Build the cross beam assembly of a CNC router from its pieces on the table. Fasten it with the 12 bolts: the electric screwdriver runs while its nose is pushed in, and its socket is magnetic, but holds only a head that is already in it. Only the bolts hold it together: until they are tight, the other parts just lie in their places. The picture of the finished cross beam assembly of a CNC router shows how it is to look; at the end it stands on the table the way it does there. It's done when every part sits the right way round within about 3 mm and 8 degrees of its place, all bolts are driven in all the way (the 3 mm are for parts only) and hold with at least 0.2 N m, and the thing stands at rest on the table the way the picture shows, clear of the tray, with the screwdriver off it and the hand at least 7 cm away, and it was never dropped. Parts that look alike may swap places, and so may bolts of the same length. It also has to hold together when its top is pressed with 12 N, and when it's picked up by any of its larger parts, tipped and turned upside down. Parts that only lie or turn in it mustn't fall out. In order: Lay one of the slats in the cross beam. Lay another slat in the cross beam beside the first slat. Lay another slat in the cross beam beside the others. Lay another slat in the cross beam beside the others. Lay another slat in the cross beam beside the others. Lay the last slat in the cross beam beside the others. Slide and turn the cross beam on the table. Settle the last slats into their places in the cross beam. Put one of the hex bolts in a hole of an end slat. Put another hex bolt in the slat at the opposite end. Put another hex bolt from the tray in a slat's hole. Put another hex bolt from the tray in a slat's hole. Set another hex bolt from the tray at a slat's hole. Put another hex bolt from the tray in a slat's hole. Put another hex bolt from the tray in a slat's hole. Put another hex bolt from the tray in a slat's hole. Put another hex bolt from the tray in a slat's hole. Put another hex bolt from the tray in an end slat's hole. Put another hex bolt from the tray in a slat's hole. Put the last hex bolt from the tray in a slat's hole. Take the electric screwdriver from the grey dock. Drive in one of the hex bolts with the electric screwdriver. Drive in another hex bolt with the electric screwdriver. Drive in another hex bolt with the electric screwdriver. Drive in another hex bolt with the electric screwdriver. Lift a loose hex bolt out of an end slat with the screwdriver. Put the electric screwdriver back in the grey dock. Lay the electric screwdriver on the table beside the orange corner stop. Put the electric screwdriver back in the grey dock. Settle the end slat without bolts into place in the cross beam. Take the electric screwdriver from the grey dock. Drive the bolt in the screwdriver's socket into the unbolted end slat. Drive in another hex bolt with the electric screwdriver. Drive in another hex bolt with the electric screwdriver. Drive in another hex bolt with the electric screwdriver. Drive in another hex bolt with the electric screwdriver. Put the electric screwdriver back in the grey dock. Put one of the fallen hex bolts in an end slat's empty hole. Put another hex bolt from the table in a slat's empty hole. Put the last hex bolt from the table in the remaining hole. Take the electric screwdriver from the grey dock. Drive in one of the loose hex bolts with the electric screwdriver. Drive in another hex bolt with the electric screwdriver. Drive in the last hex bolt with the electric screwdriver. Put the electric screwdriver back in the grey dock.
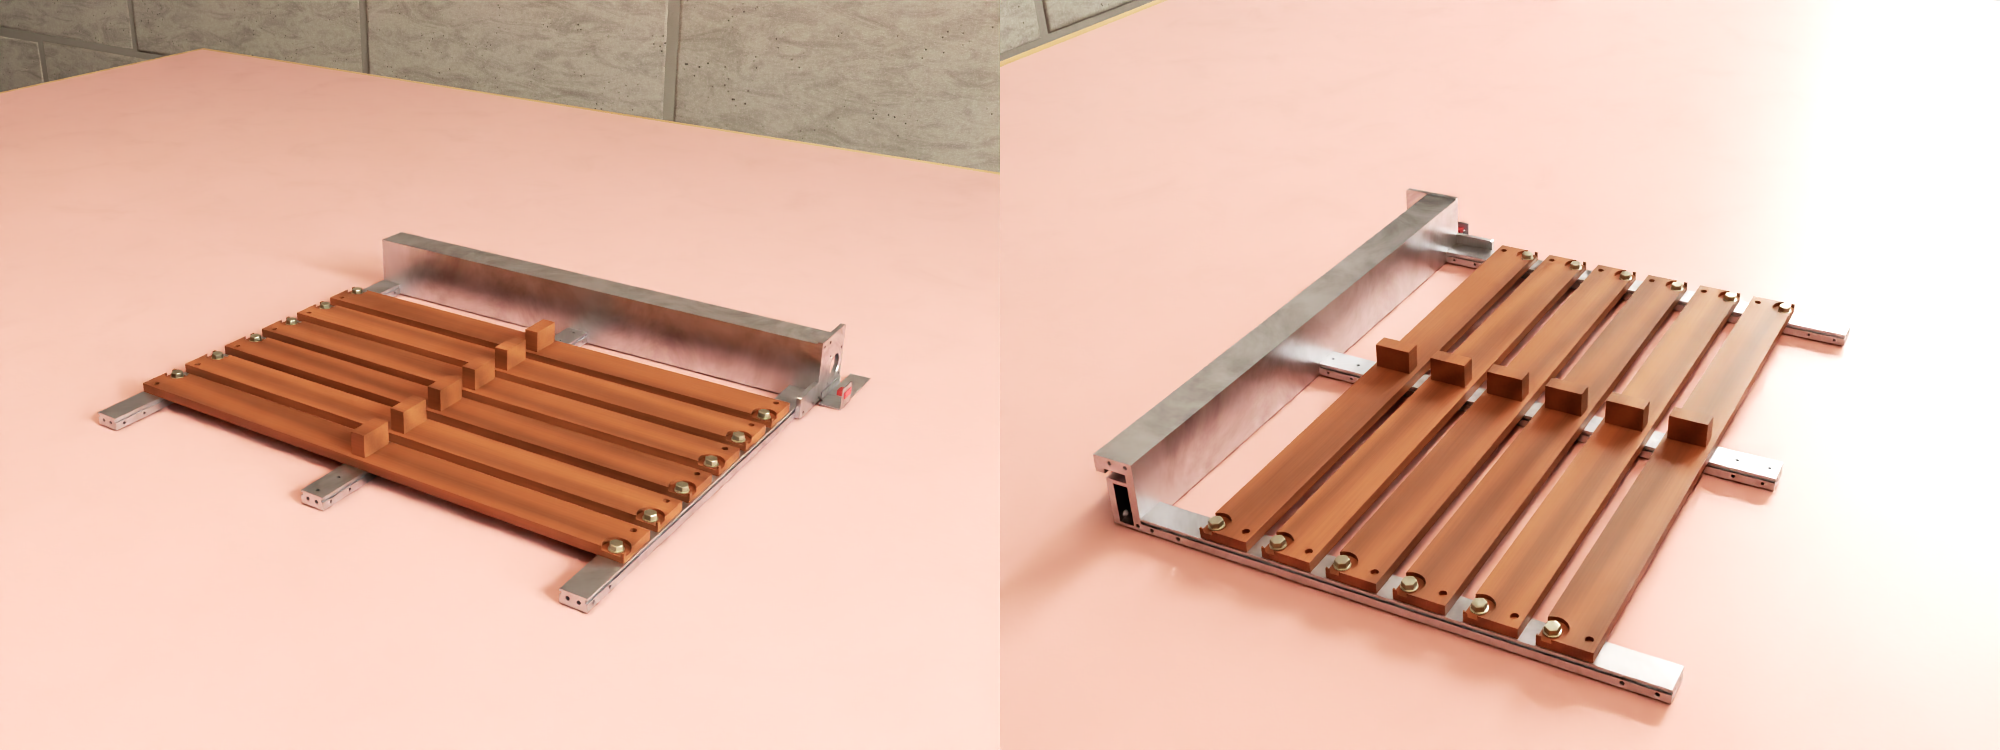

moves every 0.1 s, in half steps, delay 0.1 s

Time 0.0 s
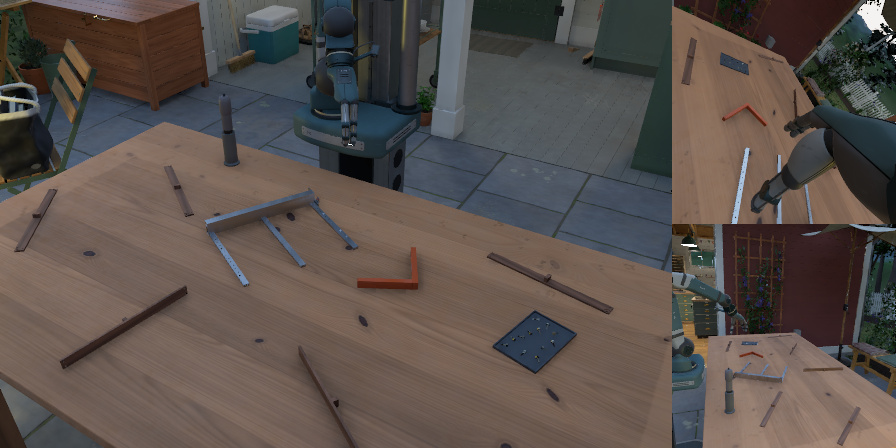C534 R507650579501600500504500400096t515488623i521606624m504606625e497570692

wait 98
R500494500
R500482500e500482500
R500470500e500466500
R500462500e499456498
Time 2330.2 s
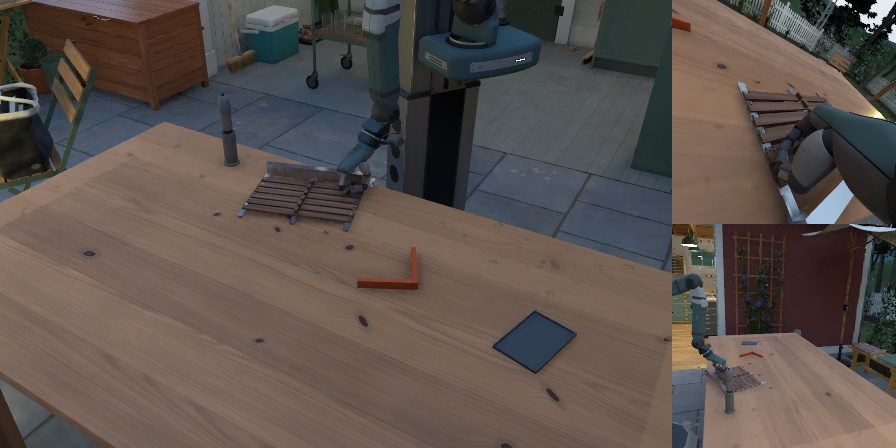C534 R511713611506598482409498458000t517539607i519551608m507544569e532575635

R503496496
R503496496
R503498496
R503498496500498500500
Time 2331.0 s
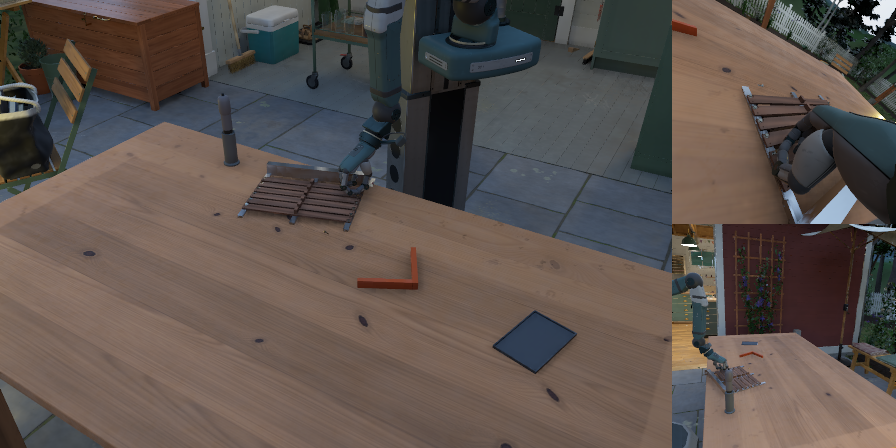C534 R512712609506598482410498457000t517539607i519551608m507544569e534574635

R498488505
R490482515500504500500
R484482520500506500500
hold
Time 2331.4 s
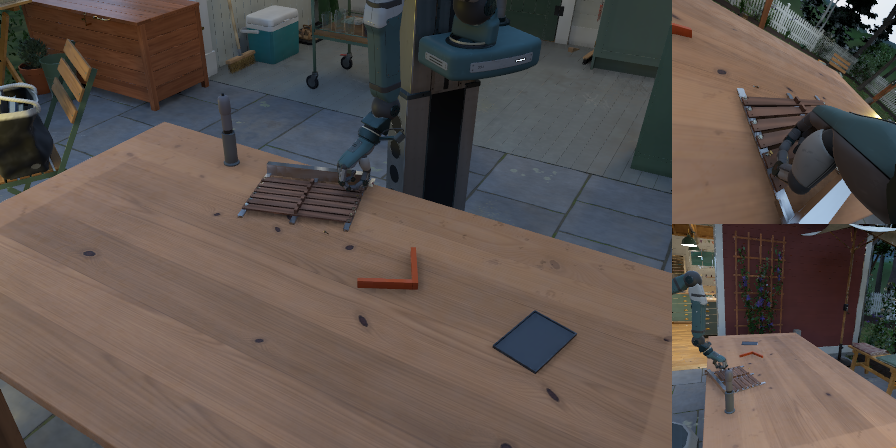C534 R510709611506598482409498459000t517539607i519551608m507544569e533570637

R497498504
hold
hold
hold
hold
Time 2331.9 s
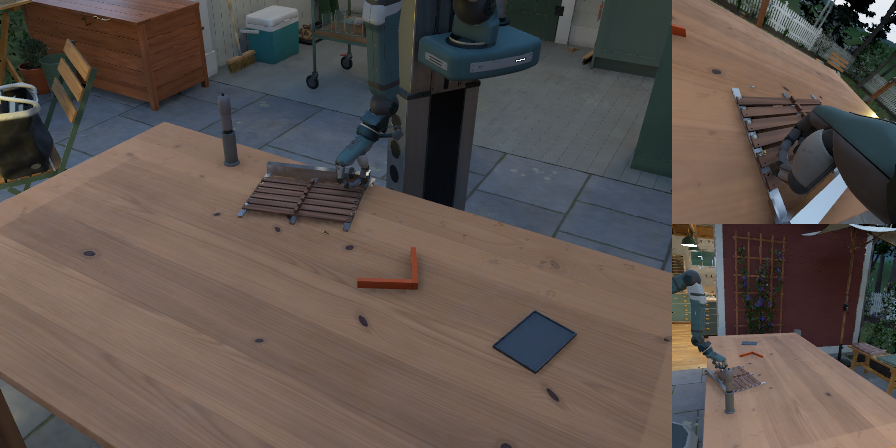C534 R510709612506598482409498459000t517539607i519551608m507544569e533570638

hold
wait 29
R500492500i500499499
R501474502t501499499i500503499m500500502
R496458493503496501500t500495500i499508500
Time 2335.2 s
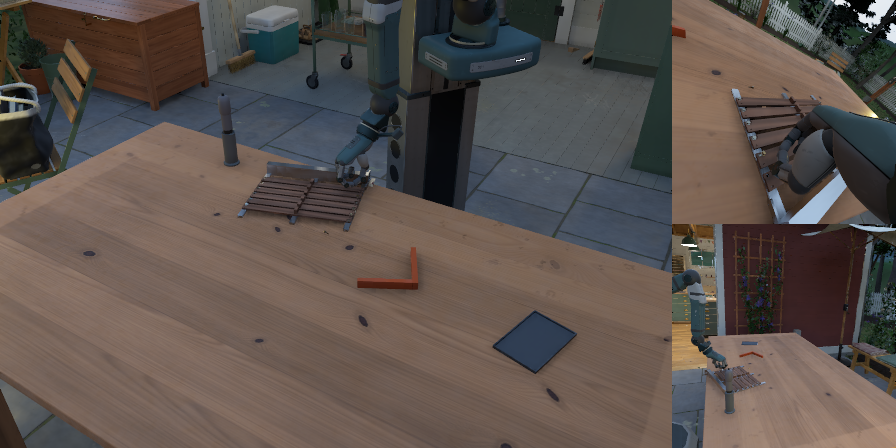C534 R510706612506598482409498459000t517539606i519552608m507544570e534568638

R484450475505490502500t500493500i499509500m500500502
R470456453506486503500m500500502
R459474431507482505500t500497500m500500502
R452490419509480504500m500500502
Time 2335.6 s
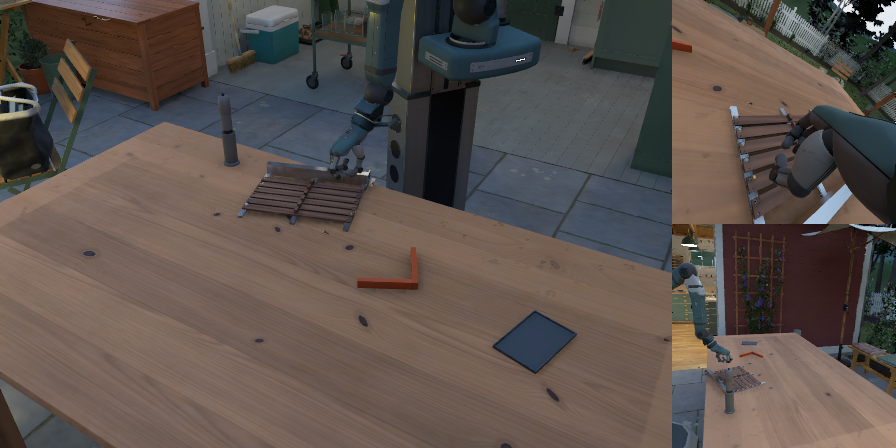C534 R505698605505599486412498452004t517533606i518560608m507544572e538561640

R453498416509480504500
R457500416507480505500
R457500416506482506500
R461506419505484504500
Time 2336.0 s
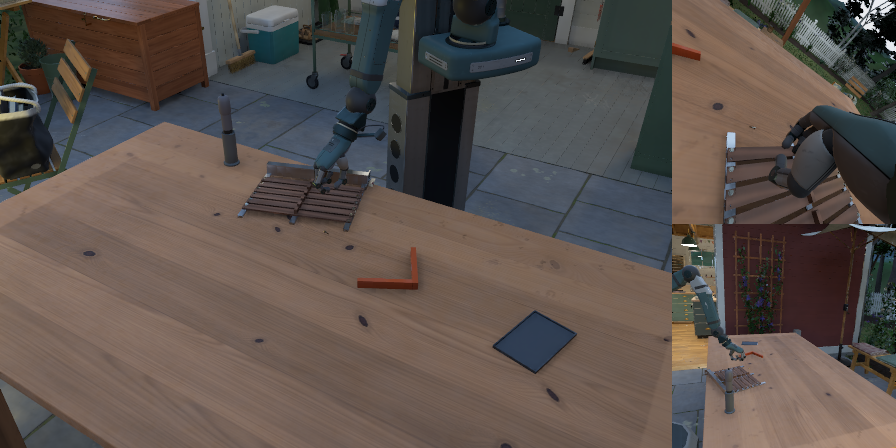C534 R495698587503600493421498439004t517533606i518561608m507544574e540564635

R468516428505488504500
R476528447502492504500
R487538468
R494542485498498501500
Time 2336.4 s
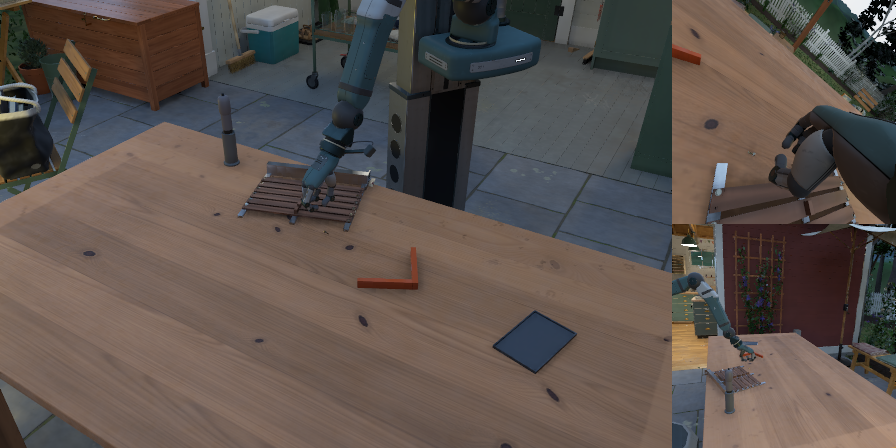C534 R488702573501600496426499433005t517533606i518561608m507544574e538573630

R497536495
R500524500
hold
R500502500
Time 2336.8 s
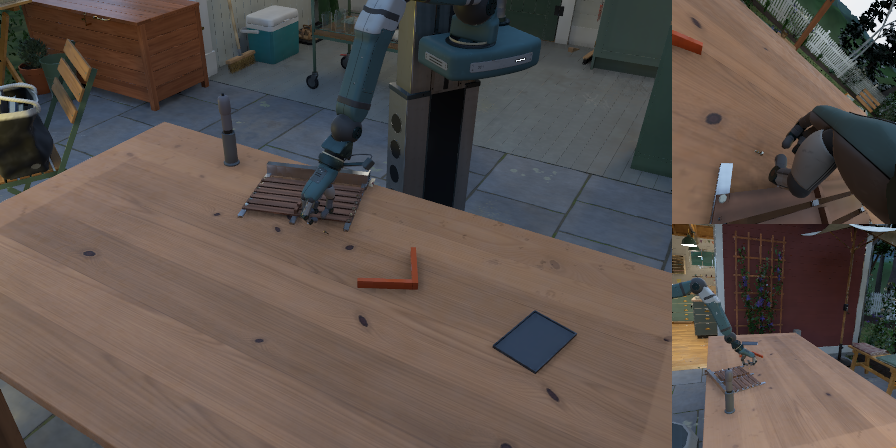C534 R488709572501600496426498433005t517533606i518561608m507544574e537580627

R500500500500500500500
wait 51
Rt500501500
R506506494501498502500
R514514488499494503500
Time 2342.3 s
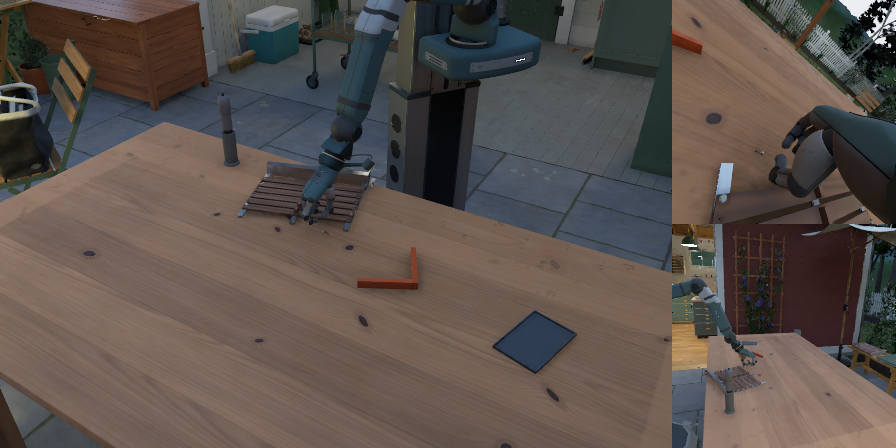C534 R488710572501600496427498432004t518533606i518561608m507544574e537581627

R519522485500492504500
R519526485500492504500
R514526488
R507524496500498500500
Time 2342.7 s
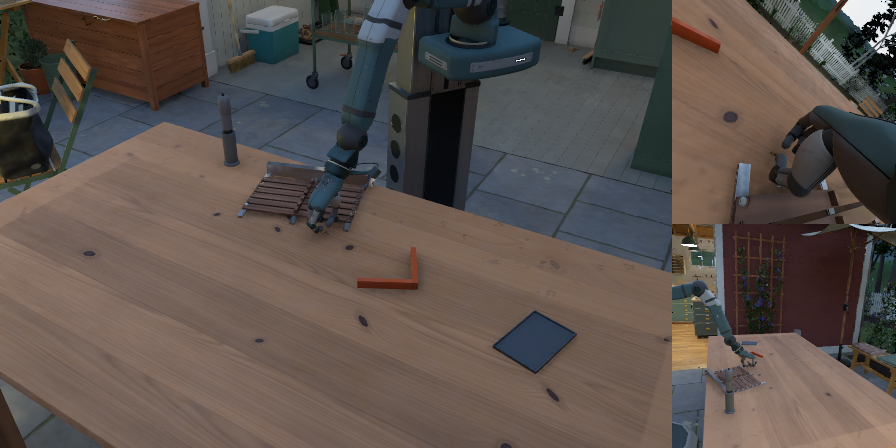C534 R492714569499600496430496428004t518533606i518561608m507544574e538584625

R502514499
hold
hold
Rt500504500i500495500
hold
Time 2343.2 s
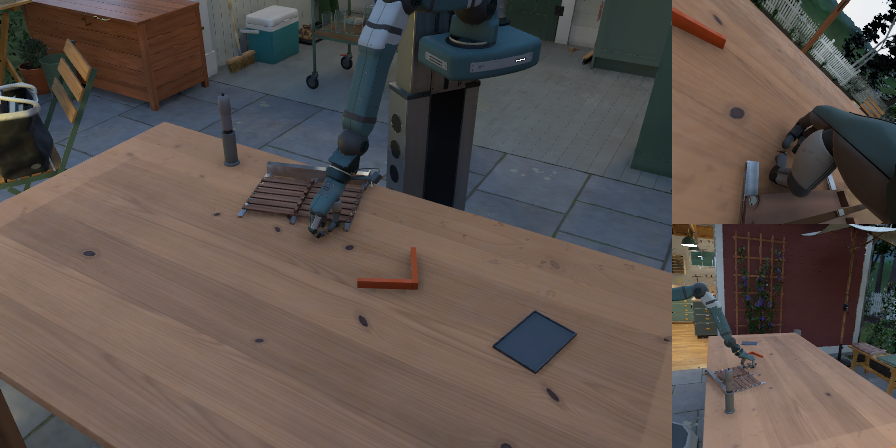C534 R492717569499600496431496428004t517534606i518561608m507544574e538587624

Ri500495500
Rt500502500i501495500
Ri501495500
Rt500502500
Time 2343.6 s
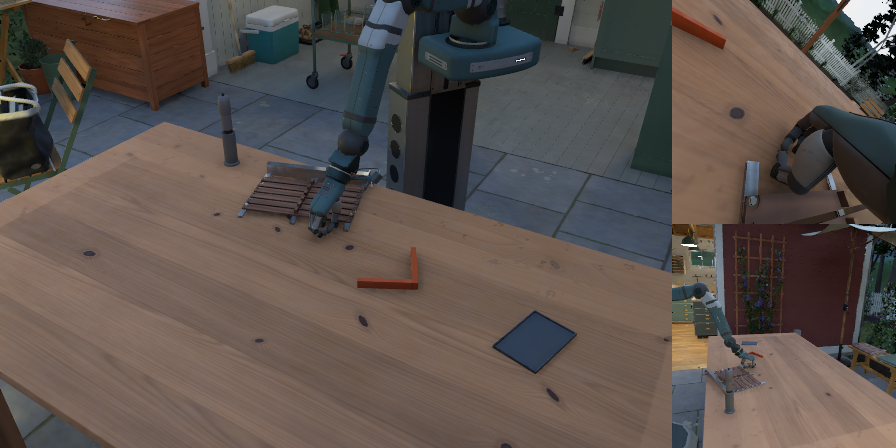C534 R492717569499600496431496428000t518538606i519554608m507544574e538587624

Rt500503500
Rt500500499i500499499
Rt500502498i500497498m500500498
Rm500500497
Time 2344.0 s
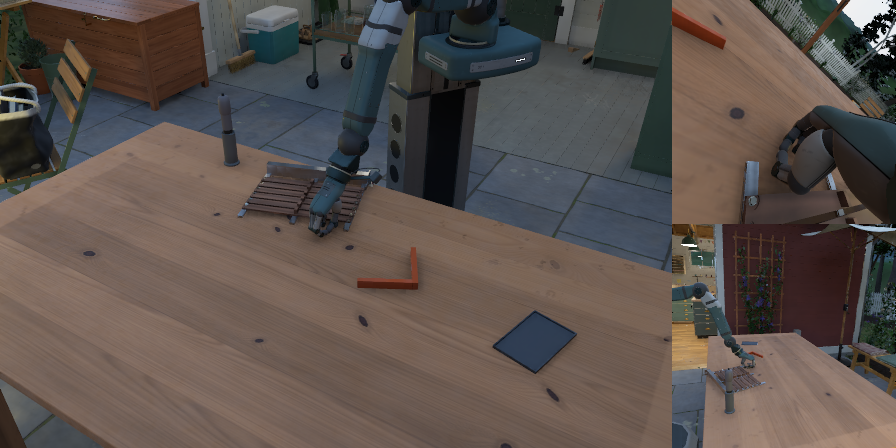C534 R492717569499600496431496428000t518538607i519552608m507544574e538587624

Rt501503499i501496499m500500497
Rm500500497
Rm500500497
Rt500504498i500497498m500500497
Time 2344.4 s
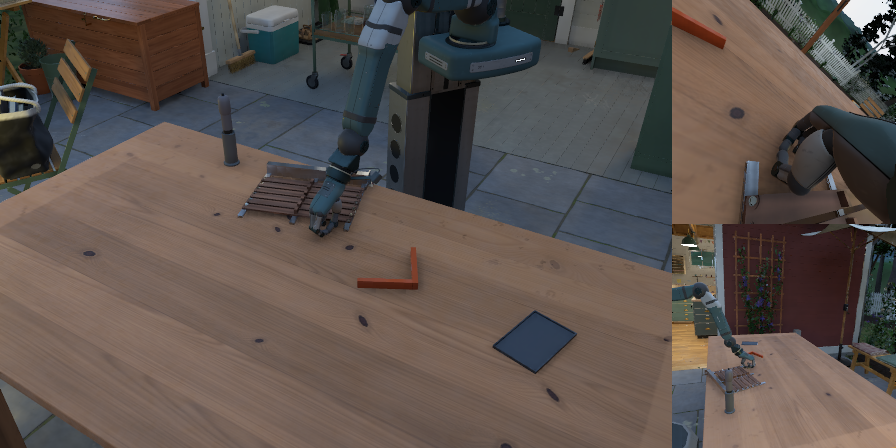C534 R492717569499600496431496428000t518538606i520551608m507544570e538587624

Rt500505498i500496497m500500497
Rt501506498i501495497m500500497
Rt501506497m500500497
hold
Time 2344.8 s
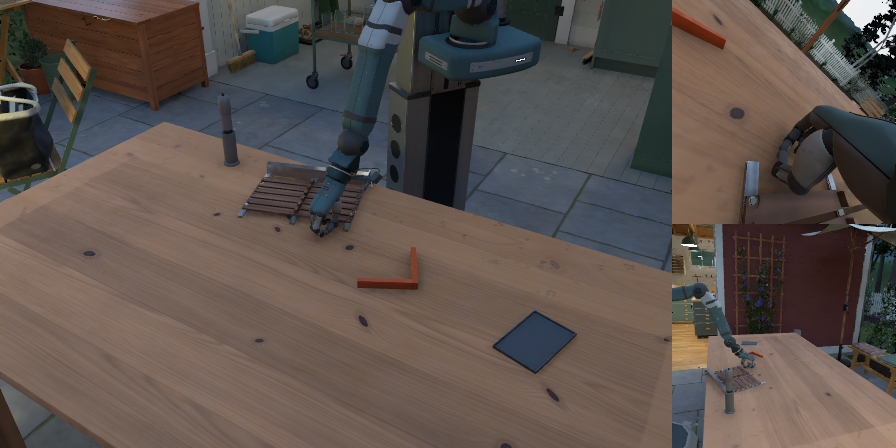C534 R492717569499600496431496428000t518539606i519551608m507544566e538587624

Ri500494496m500501498
R500500500
R499496498
R499490498m500500499
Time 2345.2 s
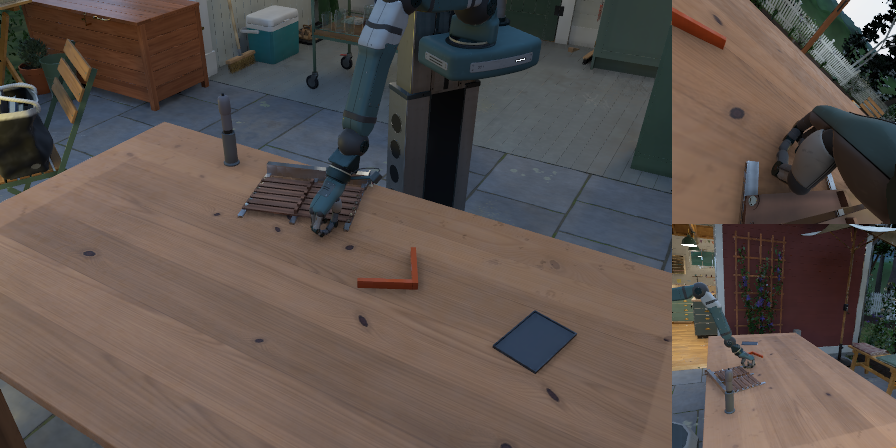C534 R492717569499600496431496428000t518539606i519551608m507545564e538587624

R501488497
R502488499
R500486500
hold
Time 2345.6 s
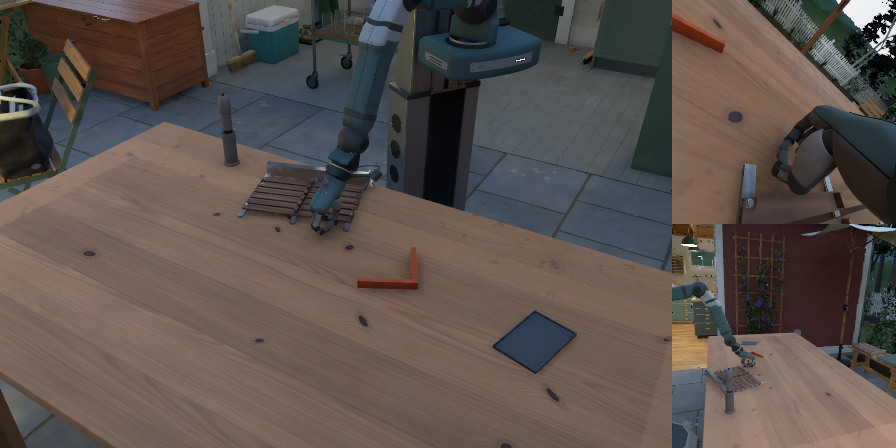C534 R492714569499600496431496428000t518539606i519551608m507545563e538585624

hold
hold
hold
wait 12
R500492500
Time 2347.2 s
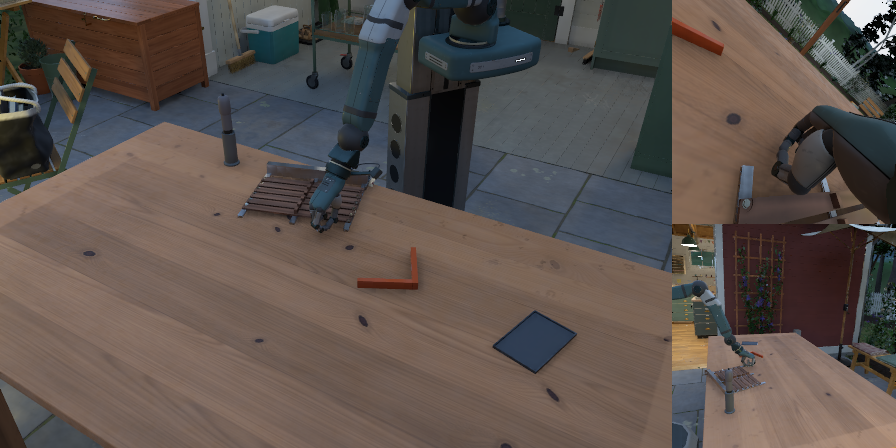C534 R492713569499600496431496428000t518539606i519551608m507545563e538584624

R500474500499502498500
R504458512496506497500
R509448534495512496500
R517454557493518492500
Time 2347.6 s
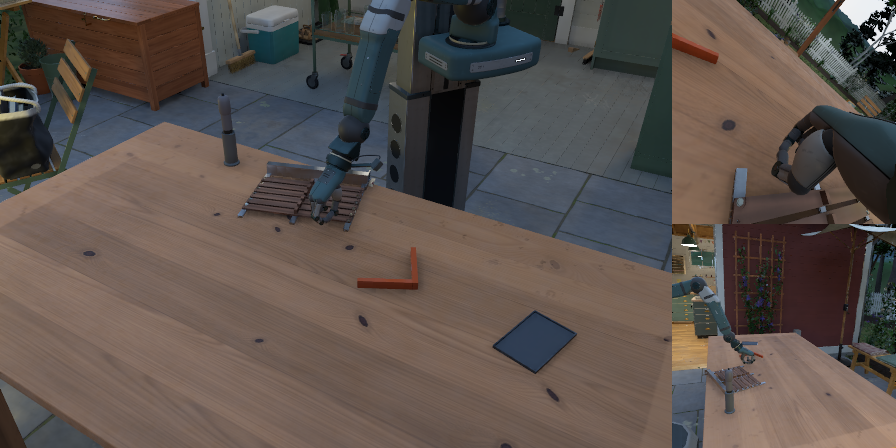C534 R493707570500600494428496431000t518539606i519551608m507545563e539579626

R524472578491522491500
R530490590491526491500
R535498595491526491500
R539500593489526492500
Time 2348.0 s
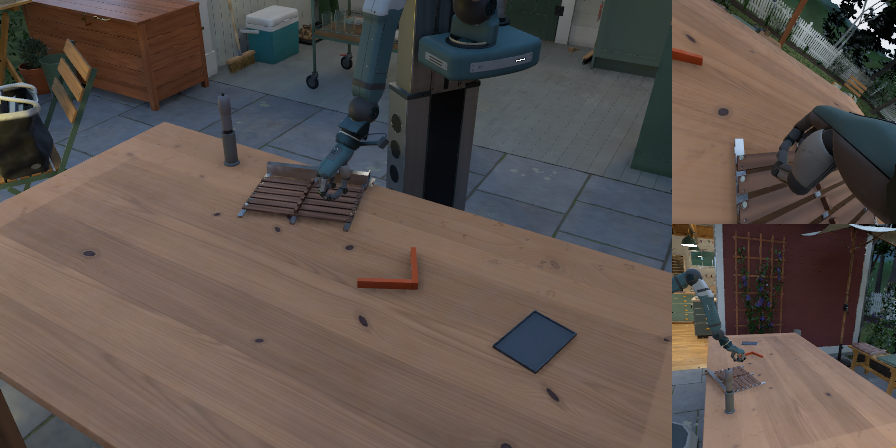C534 R500701590505599486416496446000t518539606i519551608m507545563e539567634

R539500593489526492500
R538502588491524491500
R538504579494520494500
R534510568495516496500
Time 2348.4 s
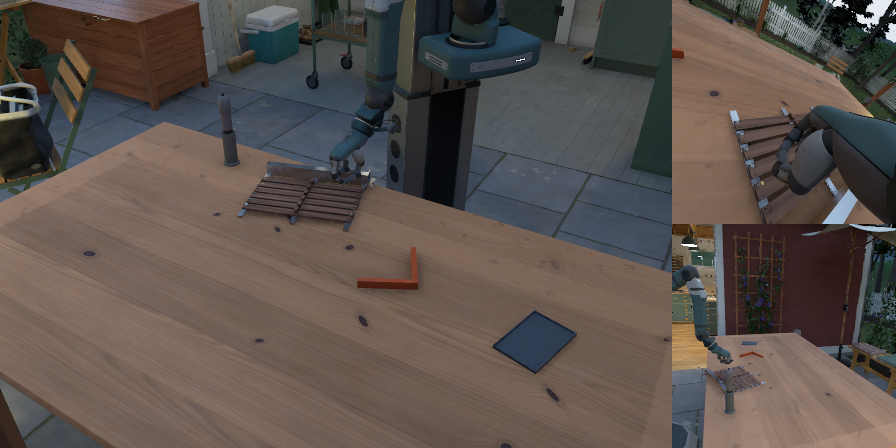C534 R507701606506597478408497461000t518539606i519551608m507545563e537564638

R528520551499510498500t500505498
R519528535
R509530518500502500500
R504526507
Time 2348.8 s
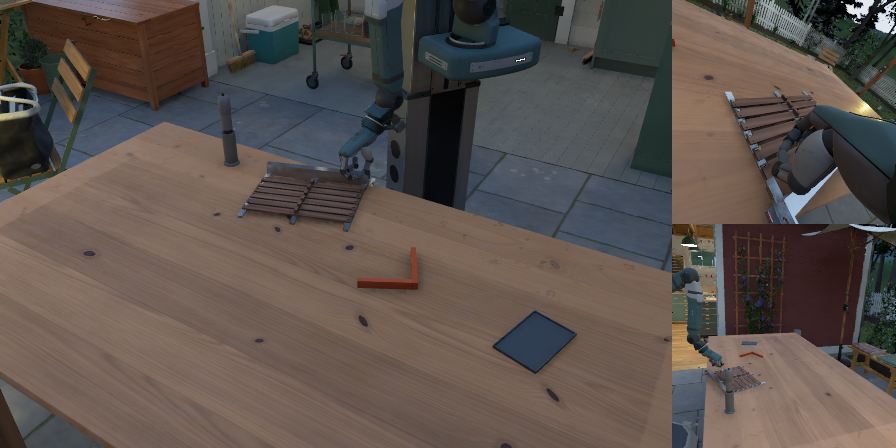C534 R513706616506597476406498467000t518539606i519551608m507545563e534567640

R501514502t501505497
hold
hold
hold
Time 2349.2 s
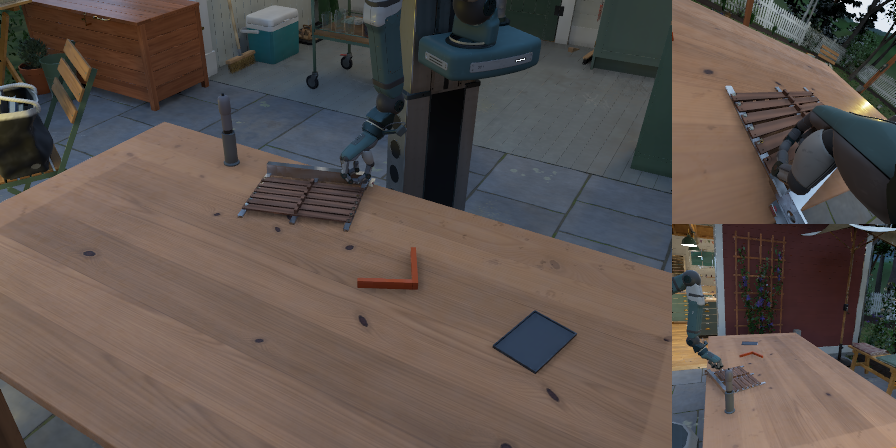C534 R513708617506597476405498468000t518539606i519551608m507545563e532571639

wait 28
Rt500505498
hold
hold
hold
hold
hold
hold
hold
hold
hold
hold
hold
hold
hold
hold
hold
hold
hold
hold
hold
hold
hold
R504504498500498500500
R510512493500496500500
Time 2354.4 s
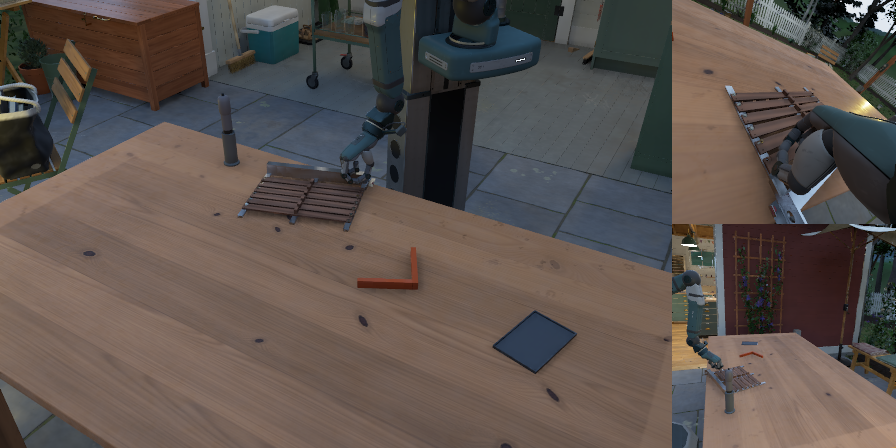C534 R513709617506597476405498467000t518539606i519551608m507545563e532571639

R509516491
R506516494500498500500
R504512498
R500508500
